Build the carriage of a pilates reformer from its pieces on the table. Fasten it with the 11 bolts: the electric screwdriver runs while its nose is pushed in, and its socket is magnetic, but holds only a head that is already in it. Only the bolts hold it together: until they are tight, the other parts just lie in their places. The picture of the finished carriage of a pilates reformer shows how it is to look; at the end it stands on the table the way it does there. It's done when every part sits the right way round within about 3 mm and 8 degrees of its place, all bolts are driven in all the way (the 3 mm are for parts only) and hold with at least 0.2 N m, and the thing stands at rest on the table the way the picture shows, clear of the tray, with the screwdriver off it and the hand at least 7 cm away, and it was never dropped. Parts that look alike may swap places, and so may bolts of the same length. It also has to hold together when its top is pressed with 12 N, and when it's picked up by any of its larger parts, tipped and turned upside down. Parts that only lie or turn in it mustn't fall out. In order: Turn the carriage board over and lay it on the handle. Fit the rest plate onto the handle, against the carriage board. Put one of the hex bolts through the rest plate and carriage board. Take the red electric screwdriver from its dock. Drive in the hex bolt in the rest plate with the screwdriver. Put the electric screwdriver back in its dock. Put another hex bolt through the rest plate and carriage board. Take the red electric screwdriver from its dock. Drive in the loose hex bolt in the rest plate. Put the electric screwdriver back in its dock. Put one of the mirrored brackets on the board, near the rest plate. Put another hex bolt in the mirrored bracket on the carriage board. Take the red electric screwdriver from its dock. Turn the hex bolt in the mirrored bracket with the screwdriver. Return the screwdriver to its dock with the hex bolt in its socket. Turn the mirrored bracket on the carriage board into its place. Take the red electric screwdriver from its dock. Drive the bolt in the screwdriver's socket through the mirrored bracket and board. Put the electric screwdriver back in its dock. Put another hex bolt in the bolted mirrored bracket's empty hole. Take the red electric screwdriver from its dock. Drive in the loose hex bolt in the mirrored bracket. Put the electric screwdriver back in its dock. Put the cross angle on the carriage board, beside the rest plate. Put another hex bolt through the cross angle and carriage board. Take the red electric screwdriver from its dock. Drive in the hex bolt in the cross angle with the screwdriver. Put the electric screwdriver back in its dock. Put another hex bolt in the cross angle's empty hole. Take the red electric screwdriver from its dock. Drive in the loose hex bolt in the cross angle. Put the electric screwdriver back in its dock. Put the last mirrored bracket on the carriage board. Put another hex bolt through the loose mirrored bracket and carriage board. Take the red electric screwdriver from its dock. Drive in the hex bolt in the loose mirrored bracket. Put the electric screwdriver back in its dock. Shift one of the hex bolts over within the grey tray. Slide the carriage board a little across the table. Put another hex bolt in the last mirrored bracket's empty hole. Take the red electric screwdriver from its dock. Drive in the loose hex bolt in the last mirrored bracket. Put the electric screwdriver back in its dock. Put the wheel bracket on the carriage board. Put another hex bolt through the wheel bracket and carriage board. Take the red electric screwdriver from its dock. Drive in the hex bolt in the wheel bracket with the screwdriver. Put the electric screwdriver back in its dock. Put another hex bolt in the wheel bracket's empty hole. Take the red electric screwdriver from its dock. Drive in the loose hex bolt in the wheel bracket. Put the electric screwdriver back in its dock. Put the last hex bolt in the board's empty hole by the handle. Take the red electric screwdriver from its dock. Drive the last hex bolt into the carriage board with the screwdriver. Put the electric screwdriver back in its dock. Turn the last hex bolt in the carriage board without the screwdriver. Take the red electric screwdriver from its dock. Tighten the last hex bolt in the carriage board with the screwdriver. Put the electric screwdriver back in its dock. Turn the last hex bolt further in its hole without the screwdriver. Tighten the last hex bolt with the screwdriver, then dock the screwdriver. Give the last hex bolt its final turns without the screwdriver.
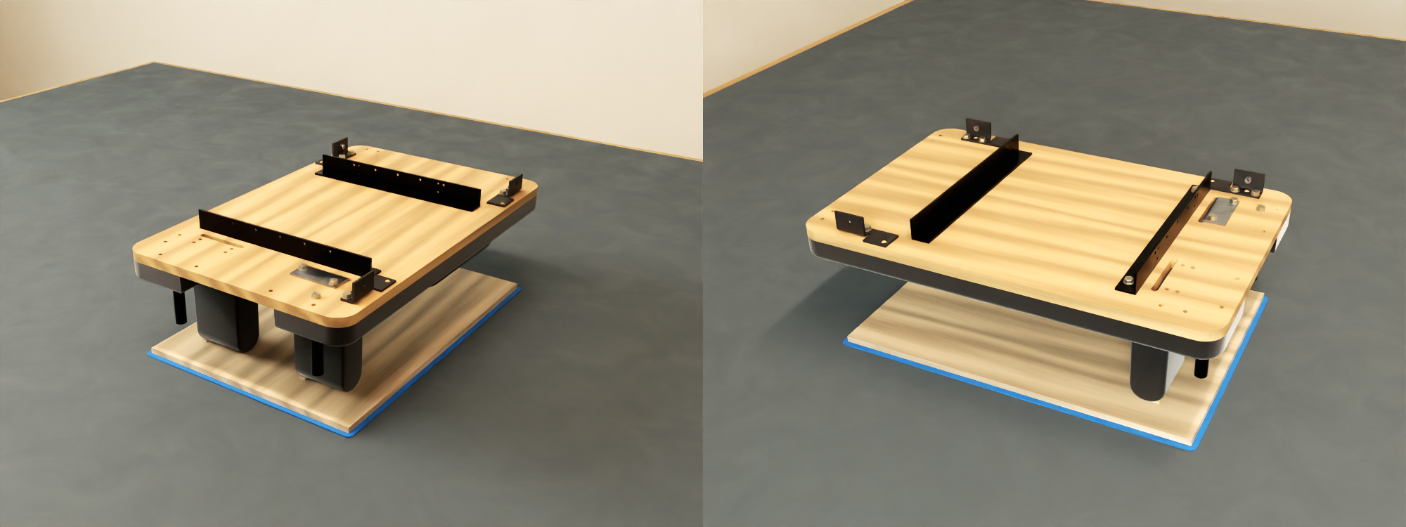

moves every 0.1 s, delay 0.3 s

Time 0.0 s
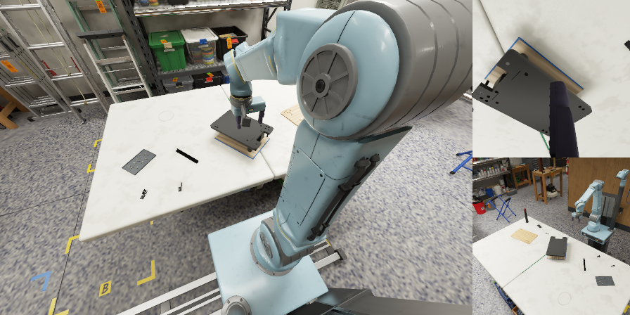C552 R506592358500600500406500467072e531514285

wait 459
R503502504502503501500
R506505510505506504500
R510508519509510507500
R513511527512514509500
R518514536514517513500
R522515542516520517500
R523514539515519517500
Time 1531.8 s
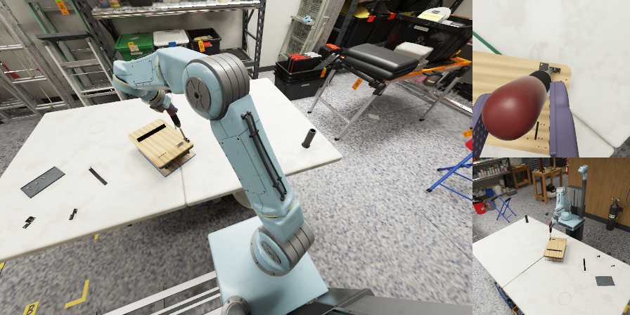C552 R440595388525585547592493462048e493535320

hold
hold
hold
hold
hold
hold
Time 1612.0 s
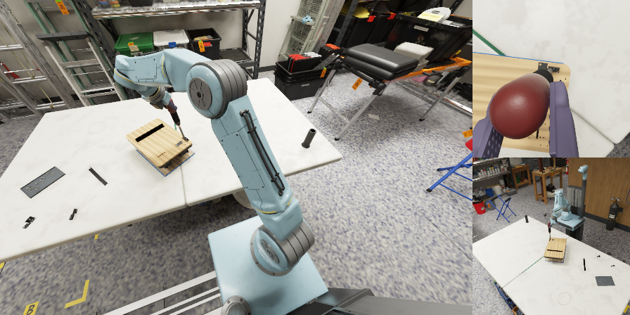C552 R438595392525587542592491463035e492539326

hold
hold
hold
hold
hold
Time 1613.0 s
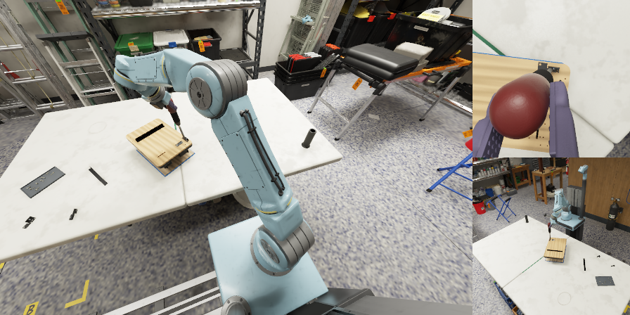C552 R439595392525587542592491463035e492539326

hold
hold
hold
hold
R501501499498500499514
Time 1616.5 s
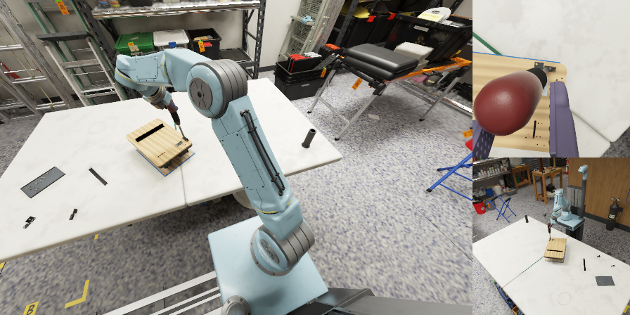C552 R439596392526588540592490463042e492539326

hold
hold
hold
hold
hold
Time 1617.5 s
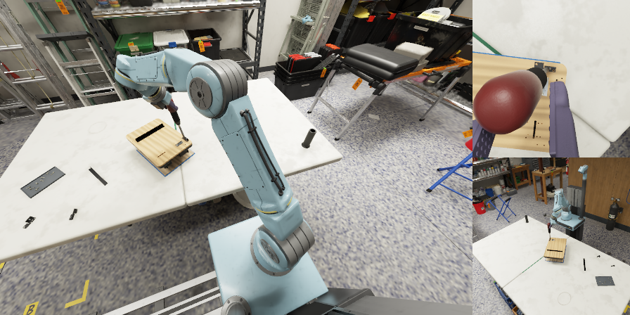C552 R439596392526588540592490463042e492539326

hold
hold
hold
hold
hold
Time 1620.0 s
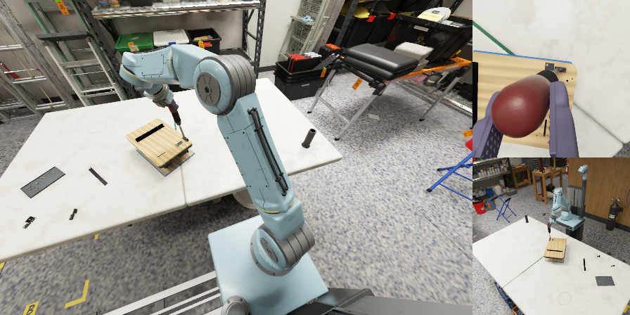C552 R440595394518589543592500462036e496537326

hold
hold
hold
hold
hold
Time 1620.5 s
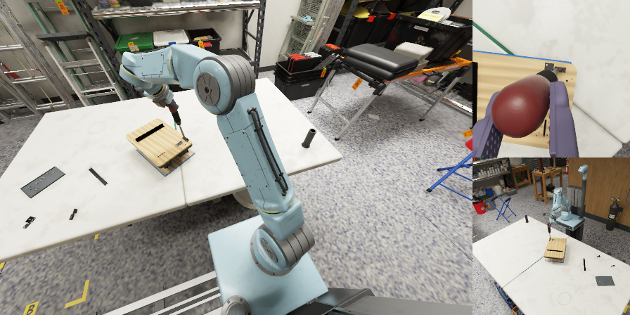C552 R440595394518589543592499462035e496537326

hold
hold
hold
hold
hold
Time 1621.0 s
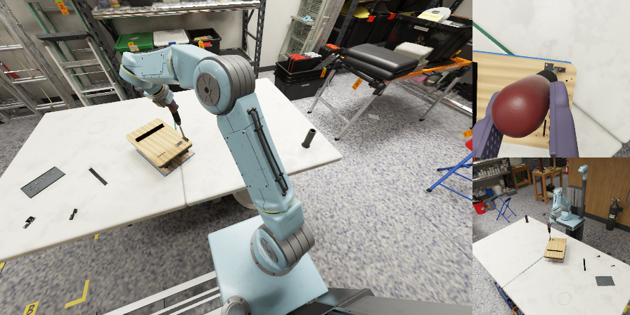C552 R440595394518589542592499462035e496537326

hold
hold
hold
hold
hold
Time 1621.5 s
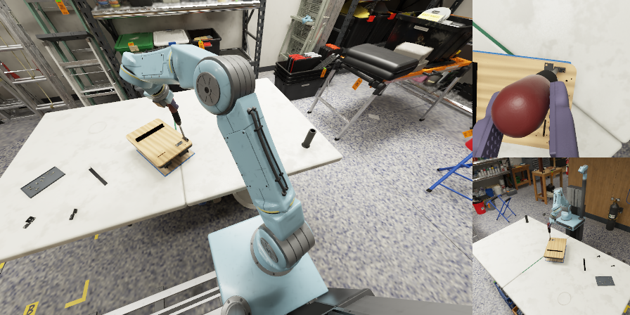C552 R440595394519589542592499462035e496537326

hold
hold
hold
hold
hold
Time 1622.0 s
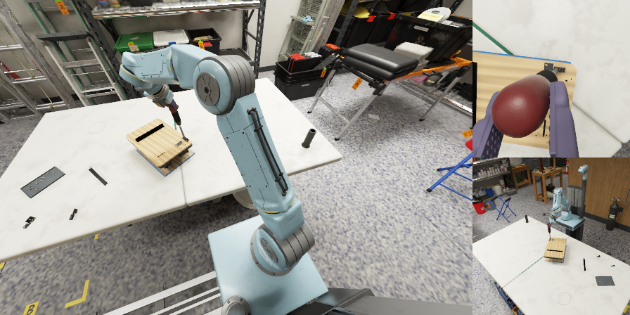C552 R440595394519589542592499462035e496537326

hold
hold
hold
hold
hold
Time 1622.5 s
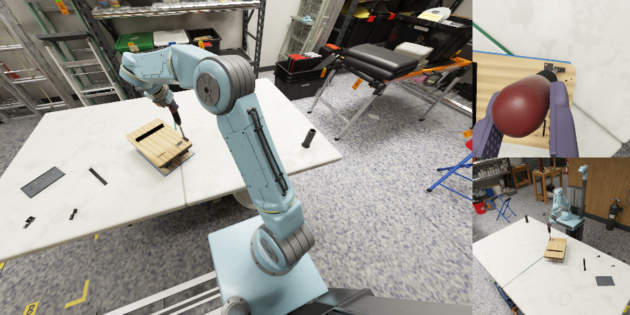C552 R440595394519589542592499462035e496537326

hold
hold
hold
hold
hold
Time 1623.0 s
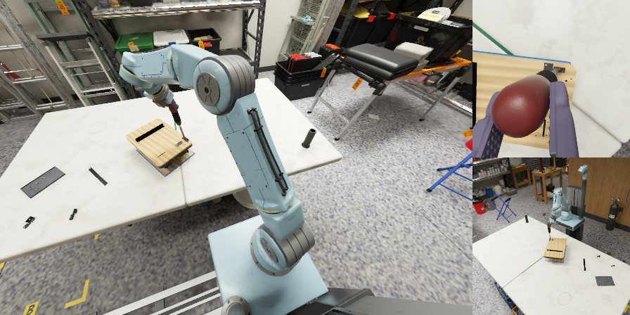C552 R440595394519589542592499462035e496537326

hold
hold
hold
hold
hold
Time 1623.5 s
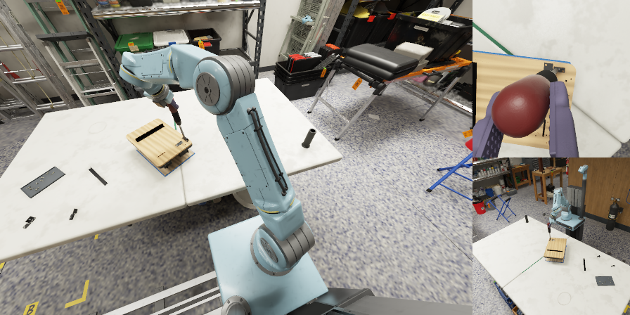C552 R440595394519589542592499462035e496537326

hold
hold
hold
hold
hold
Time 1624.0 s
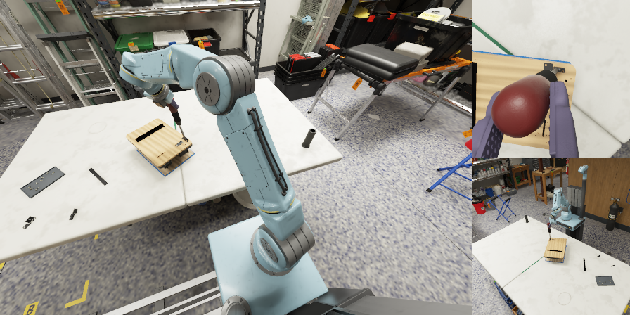C552 R440595394519589542592498462035e496537326

hold
hold
hold
hold
hold
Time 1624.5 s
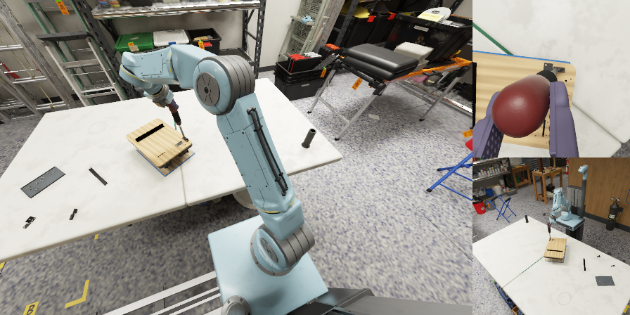C552 R440595394519589542592498462035e496537326

hold
hold
hold
hold
R500500501
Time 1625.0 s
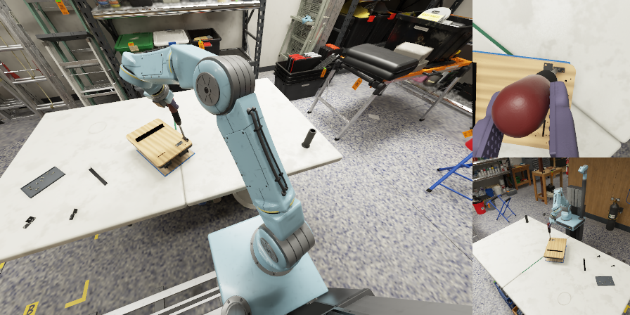C552 R440595394519589542592498462035e496537326

hold
hold
hold
hold
hold
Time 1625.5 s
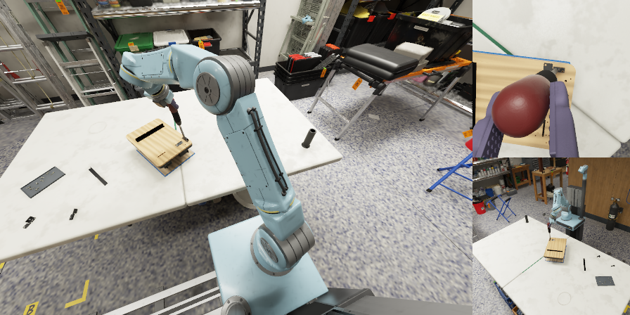C552 R440595394519589542592498462035e496537326

hold
hold
hold
hold
hold
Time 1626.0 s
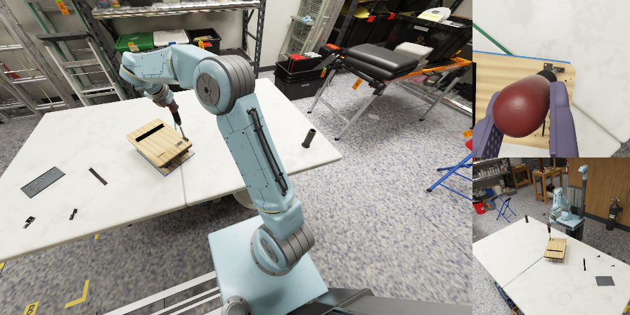C552 R440595394519589542592498462035e496537326

hold
hold
hold
hold
hold
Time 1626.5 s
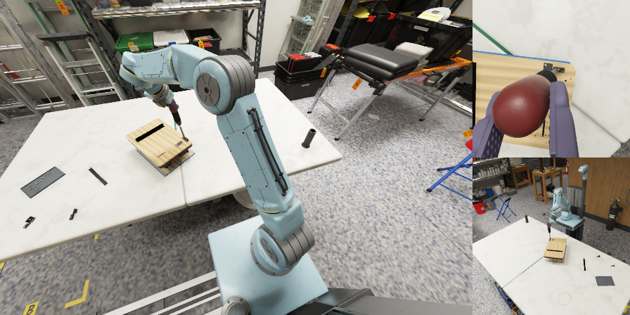C552 R440595394519589542592498462035e496537326

hold
hold
hold
hold
hold
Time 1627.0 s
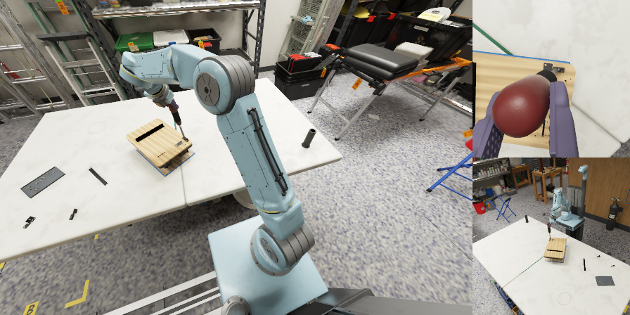C552 R440595394519589542592498462035e496537326

hold
hold
hold
hold
hold
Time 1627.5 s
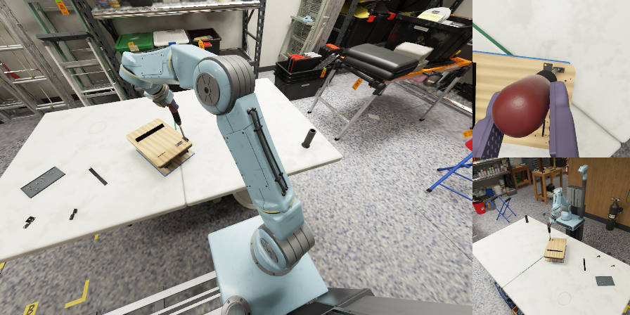C552 R440595394519589542592498462035e496537326

hold
hold
hold
hold
hold
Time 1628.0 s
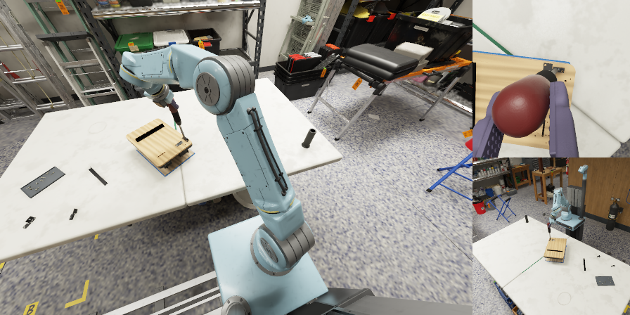C552 R440595394519589542592498462035e496537326

hold
hold
hold
hold
hold
hold
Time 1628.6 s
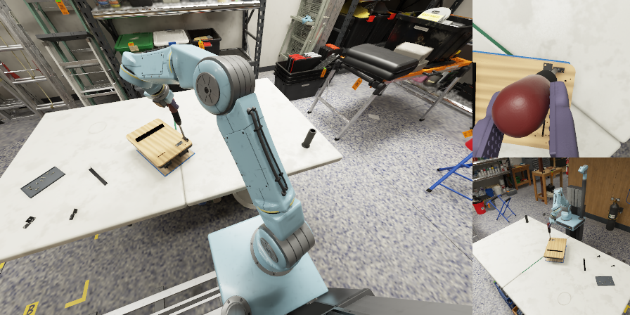C552 R440595394519589542592498462035e496537326

hold
hold
hold
hold
hold
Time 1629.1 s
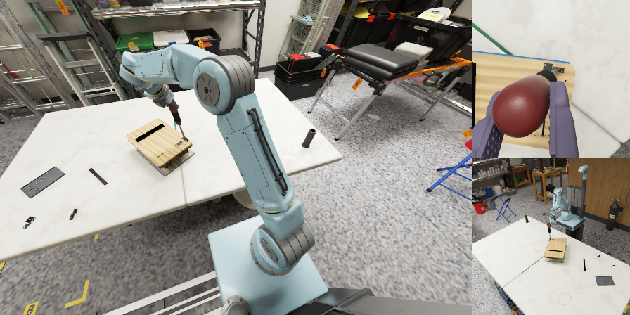C552 R440595394519589542592498462035e496537326

hold
hold
hold
hold
hold
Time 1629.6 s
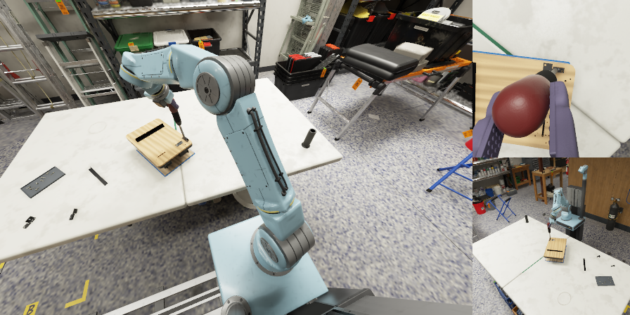C552 R440595394519589542592498462035e496537326

hold
hold
hold
hold
hold
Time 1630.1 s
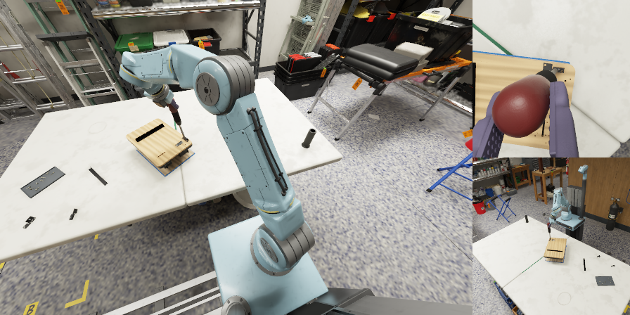C552 R440595394519589542592498462035e496537326

hold
hold
hold
hold
hold
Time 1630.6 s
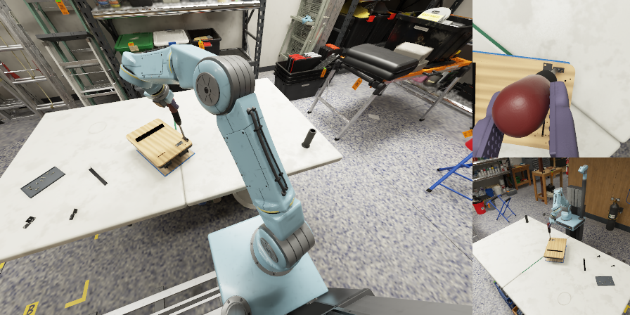C552 R440595394519589542592498462035e496537326

hold
hold
hold
hold
hold
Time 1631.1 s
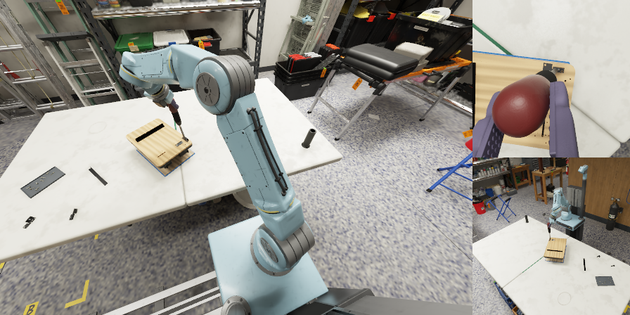C552 R440595394519589542592498462035e496537326

hold
hold
hold
hold
hold
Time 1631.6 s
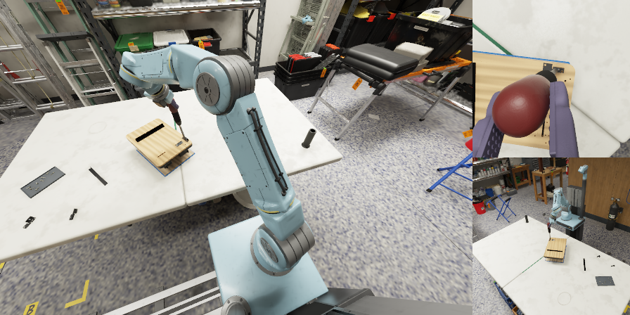C552 R440595394519589542592498462035e496537326

hold
hold
hold
hold
hold
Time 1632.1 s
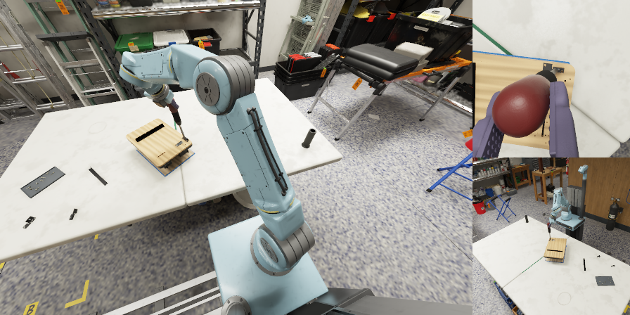C552 R440595394519589542592498462035e496537326

hold
hold
hold
hold
hold
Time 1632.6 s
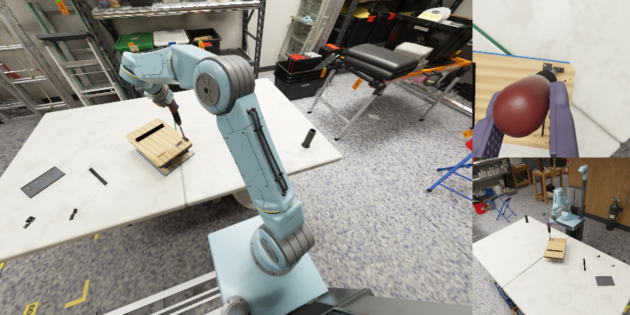C552 R440595394519589542592498462035e496537326

R498501501501500501500
R496501501500499500500
R495501501500499499500
R497501501501500500500
hold
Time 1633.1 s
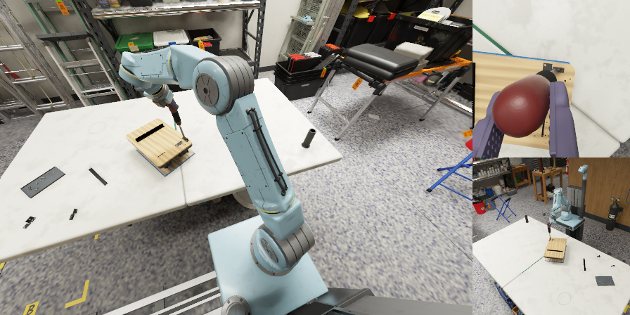C552 R439595394520589542592497462035e496538326

R499501501501500501500
R498501500
hold
R499501500502500501500
R499502499
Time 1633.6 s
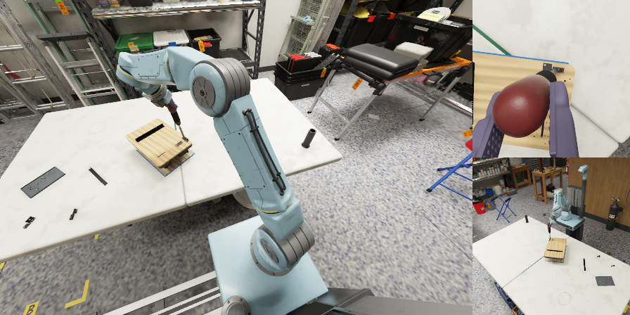C552 R438595394522588542593495462035e494539327

hold
R499501500
R498501500501500501500
R498501500502500500500
hold
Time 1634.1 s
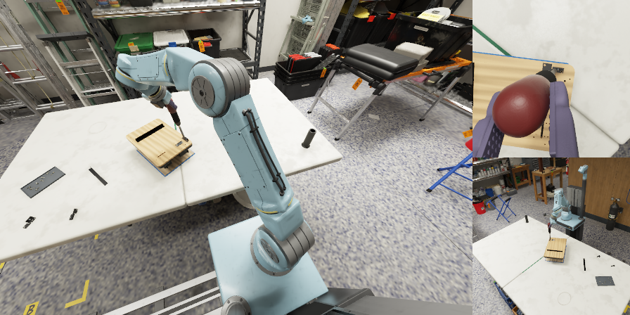C552 R438595393522588543593495462035e493539326

R499502500
hold
R499501500502500501500
R499501500
R499501499
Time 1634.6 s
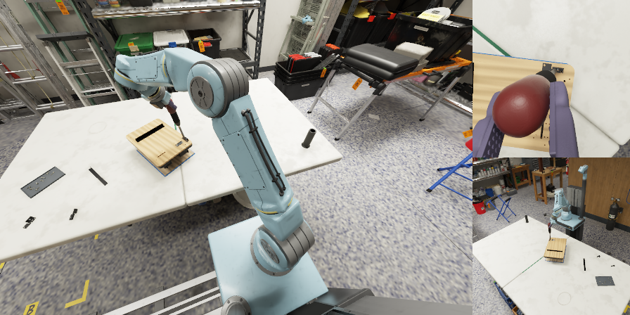C552 R438595393523587544592495462035e493539326

R499501500502499501500
R499501500
R499501500
R499502500502500501500
R499502500
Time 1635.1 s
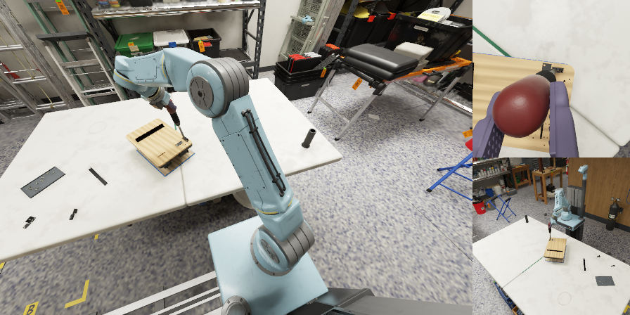C552 R438595392523586545593495463035e493538325

R499501500502500502500
R499501499
R499501499503500502500
hold
hold
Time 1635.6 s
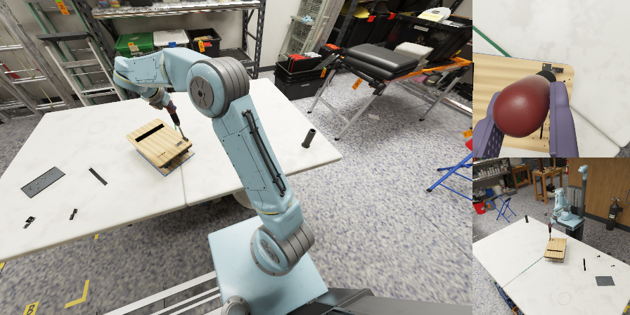C552 R438595392523586546593495462035e493538325

R499501500
hold
R499501499503499502500
hold
hold
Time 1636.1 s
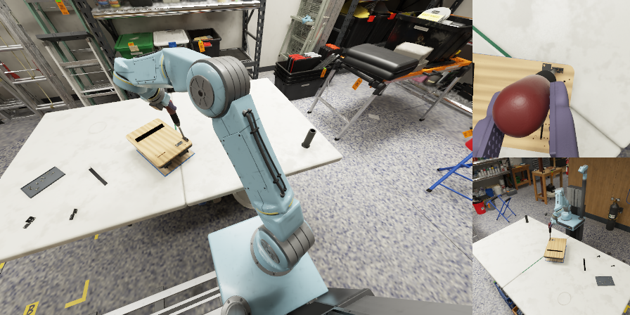C552 R438595391523586546592496462035e493537324

R499500500
R499500499503500502500
R499501499
hold
R499500500503500502500
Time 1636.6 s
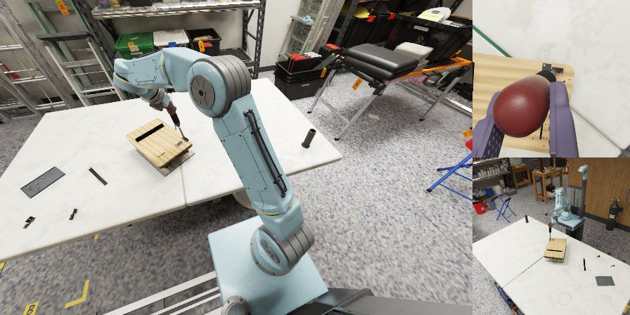C552 R438595391523585547593496463035e494537323

R499500499
hold
R499500500503499502500
R500501500
hold
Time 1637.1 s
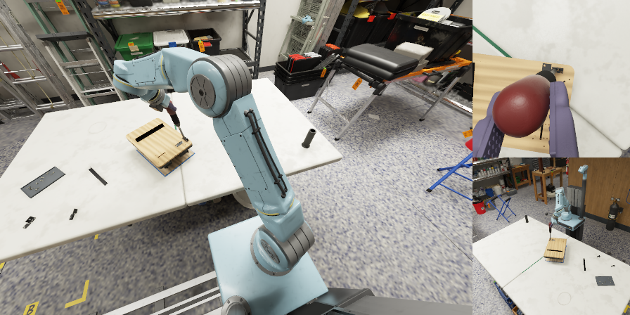C552 R438595390523585548593497462034e494536323

R500500500503500502500
hold
R500501500503500502500
hold
R500501500503500502500
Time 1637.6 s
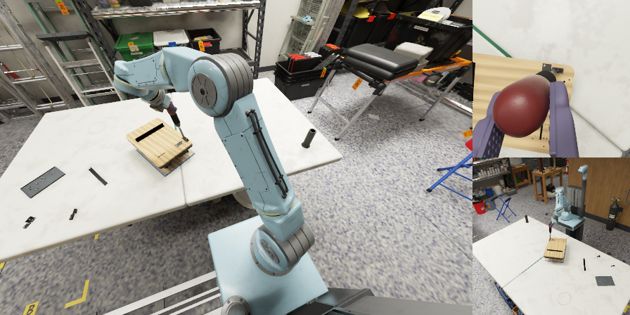C552 R439595390522584549593498462034e495536322

hold
R500500499503499502500
hold
R500500499503500503500
hold
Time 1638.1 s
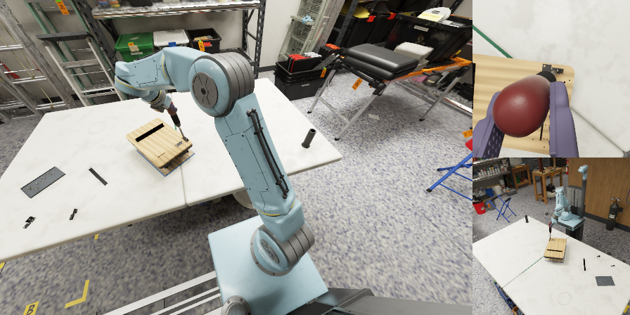C552 R439595390522584550593499462034e495535322

hold
R499501499503499502500
R500501499503499503500
hold
hold
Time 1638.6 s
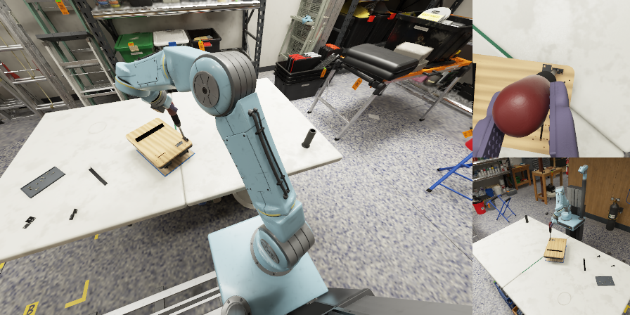C552 R440595389521584550593500462034e496534321

R499501499503500503500
hold
hold
R498501499503499503500
R499501499
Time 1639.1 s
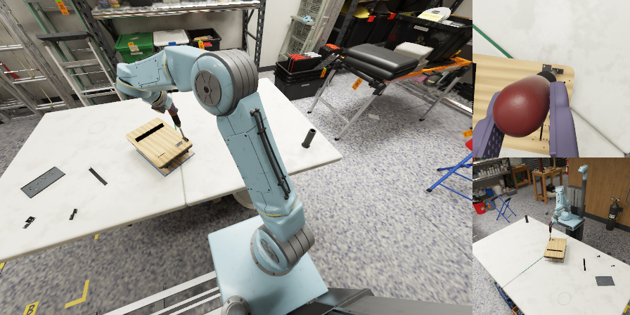C552 R440595389520584551593501462034e497534321

R499500500
R499500500502500504500
R499500500503500504500
R499500499
R499500500
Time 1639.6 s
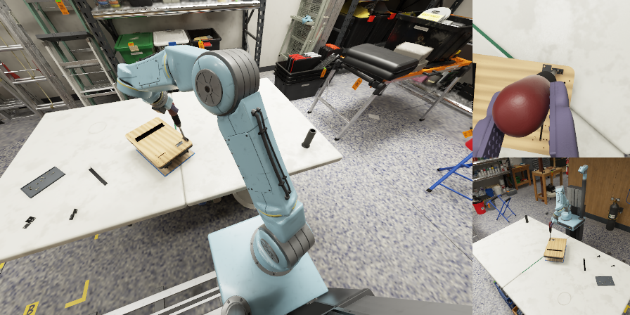C552 R440595389520583552593501463034e497533320

R500500500503499504500
hold
R499501500502500504500
R499501500
hold
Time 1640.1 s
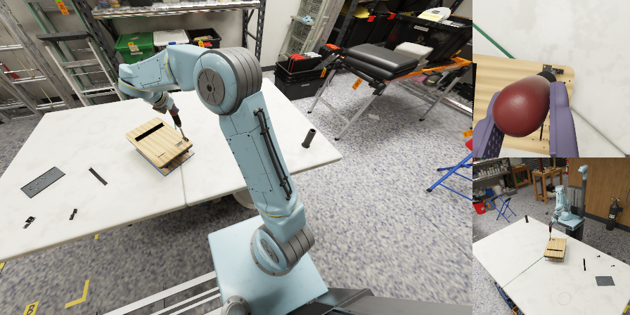C552 R441595388518583552593503463034e498533320

R499500500502499504500
R499501500
R499501500502500504500
R499501499
R499501500502499504500
